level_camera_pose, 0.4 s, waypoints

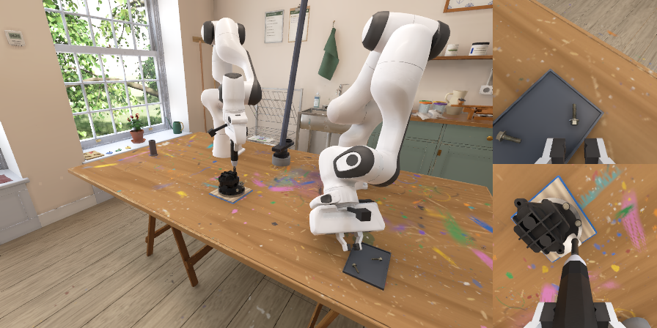R -49 302 953, 0 100 -1, -30 1 95, 30. L 284 442 510, 6 71 -70, -100 0 -9, 16. Camera 1252, 0 37 93, 100 0 0
R488575488500600499470501595030 L571610378506571430400500491016

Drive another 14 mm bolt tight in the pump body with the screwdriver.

R492570487500600500470500595000
